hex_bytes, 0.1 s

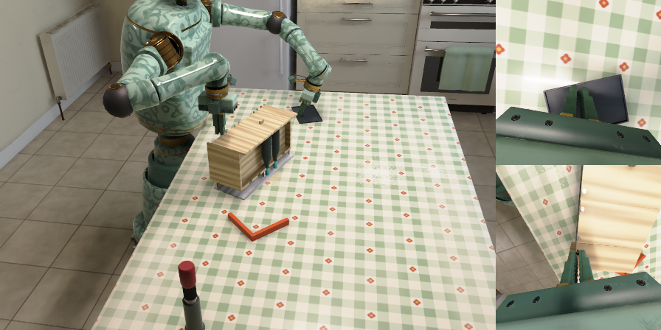R -117 760 1403, 0 100 0, 96 0 -28, 6. L 177 945 1867, -33 94 9, 27 0 96, 8. Base. Camera 1723, -2 54 84, 100 4 0

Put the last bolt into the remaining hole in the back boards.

800800800800800800F1C800800800800800800EB0800800800
